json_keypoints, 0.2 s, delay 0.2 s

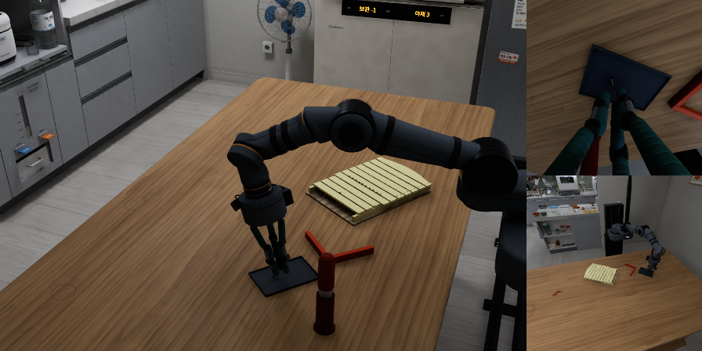R 617 171 43, -26 3 -96, 38 -91 -13, 14. Base. Camera 192 1249 945, 34 -80 -49, -92 -39 -2
{"arm": {"points": [648.9, 167.2, 158.5, 611.0, 186.0, 44.9, 624.0, 155.1, 40.5]}, "base": [0.0, 0.0, 0.000]}

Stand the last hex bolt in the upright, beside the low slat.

{"arm": {"points": [661.1, 165.5, 142.9, 623.7, 183.2, 29.0, 637.3, 152.5, 24.8]}, "base": [0.0, 0.2, 0.000]}
